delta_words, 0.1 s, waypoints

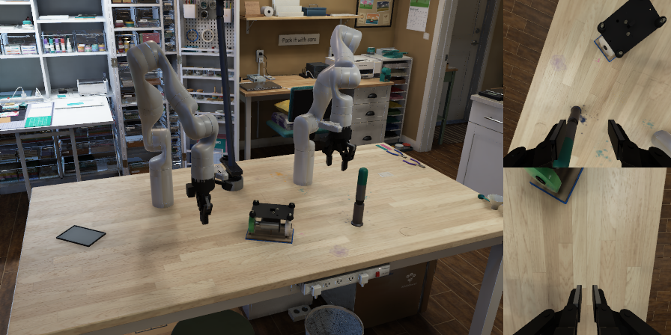R -148 730 1301, 0 100 -1, 36 0 -93, 15. L 317 619 1506, 0 100 -1, -69 1 72, 58. Camera 891, 0 39 92, 100 -1 0

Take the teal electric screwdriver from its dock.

R right 0 tipright 1 L right 29 up 4 away 8 tipaway 1 cw 6
